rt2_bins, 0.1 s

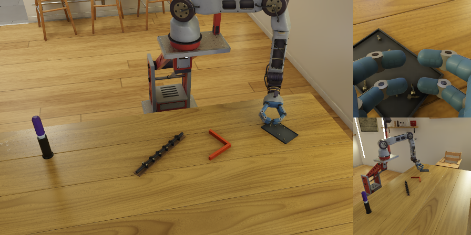R 679 316 34, 79 -32 -52, -37 -93 2, 12, tips 18 -14 131, 18 14 131, -18 14 130, -18 -14 130. Base. Camera 1802 -410 1125, -74 17 -64, 22 98 1

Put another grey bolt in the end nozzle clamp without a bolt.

0 127 129 127 126 128 135 232 128 128 128 128 128 128 128 128 128 128 128 128 128 128 128
